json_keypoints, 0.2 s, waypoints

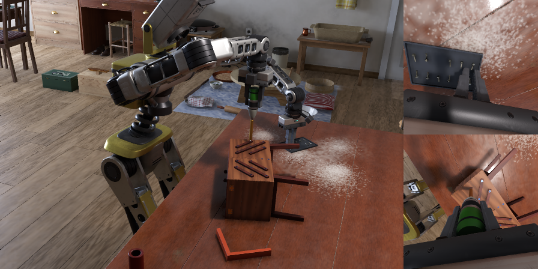R 369 96 303, 0 -1 -100, 100 0 0, 37. L 412 416 34, 0 0 -100, -54 -84 0, 9. Base. Camera 987 -1352 885, -45 79 -41, 86 50 2
{"right": {"points": [368.8, 97.1, 422.8, 340.5, 96.1, 302.8, 397.2, 96.1, 302.8]}, "left": {"points": [411.9, 416.6, 154.2, 403.9, 404.3, 34.2, 419.5, 428.4, 34.1]}, "base": [0.0, 0.0, 0.000]}

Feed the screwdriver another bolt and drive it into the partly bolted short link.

{"right": {"points": [370.6, 97.5, 418.8, 360.6, 97.1, 298.8, 380.6, 97.1, 298.8]}, "left": {"points": [411.6, 416.5, 144.2, 403.6, 404.1, 24.2, 419.7, 428.6, 24.2]}, "base": [-0.6, 0.1, 0.000]}
